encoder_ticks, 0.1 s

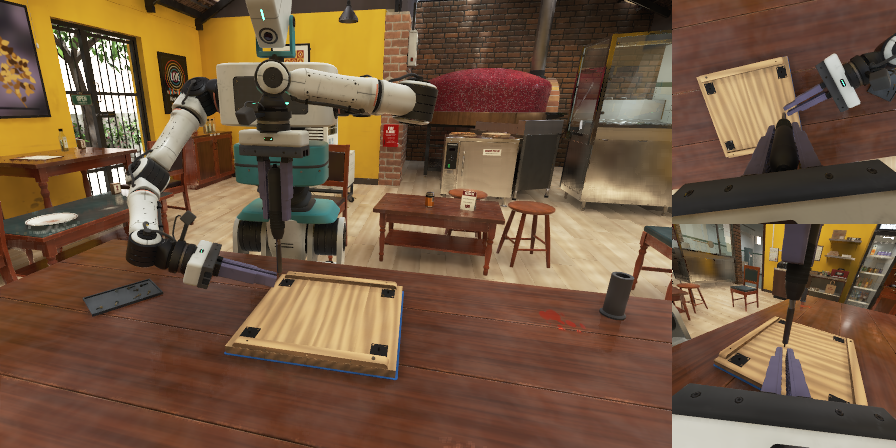R joints 46 14 -60 52 -58 70 -99, 464 72 77, -25 91 -33, 97 26 0, 7. L joints 87 27 -81 97 -92 98 61, 457 93 224, 0 0 -100, -16 -99 0, 30. Torso joints 392. Base. Camera 1166 294 440, -94 -11 -31, -11 99 1
2572,2211,1360,2637,1389,2842,920,7,3035,2358,1126,3155,1002,3161,2737,30,392,0,0,2048

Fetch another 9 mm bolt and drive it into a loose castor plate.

2575,2249,1358,2675,1374,2840,914,10,3039,2384,1131,3150,1007,3166,2673,1,392,0,0,2048
